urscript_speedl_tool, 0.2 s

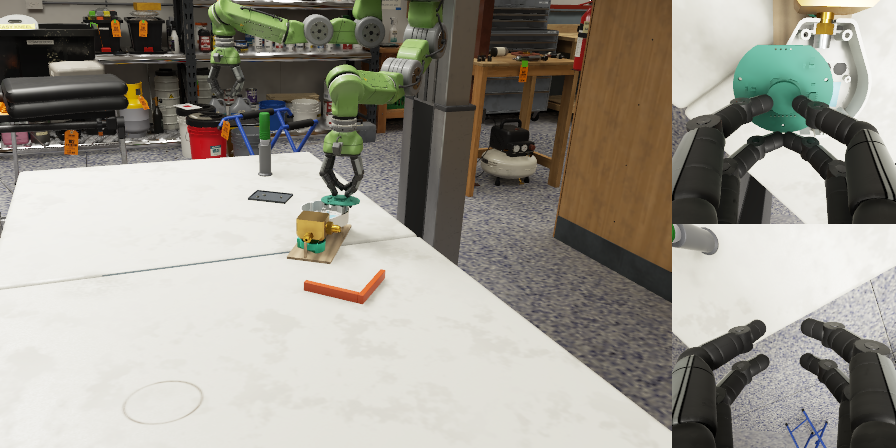R -355 355 2078, 1 100 0, -99 1 15, 30, tips 18 -23 147, 18 23 146, -18 23 146, -18 -23 146. L 30 475 1447, 1 100 1, -97 1 23, 16, tips 18 14 147, 18 -18 147, -18 -6 143, -18 5 143. Base. Camera 1355, 1 37 93, 100 -3 0

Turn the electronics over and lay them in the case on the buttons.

speedl(in_tool([0.000, 0.000, 0.000, 0.00, 0.00, 0.00]), a=5) # right
rq_move(194) # right
set_thumb([0.000, 0.000, 0.000]) # right
set_index([0.000, 0.000, 0.000]) # right
set_middle([0.000, 0.000, 0.000]) # right
set_ring([0.000, 0.000, 0.000]) # right
speedl(in_tool([-0.009, 0.084, 0.016, 0.00, -0.07, 0.02]), a=5) # left
rq_move(252) # left
set_thumb([0.000, 0.000, 0.000]) # left
set_index([0.000, 0.000, 0.000]) # left
set_middle([0.000, 0.000, 0.000]) # left
set_ring([0.000, 0.000, 0.000]) # left
set_base([0.000, 0.000, 0.00])
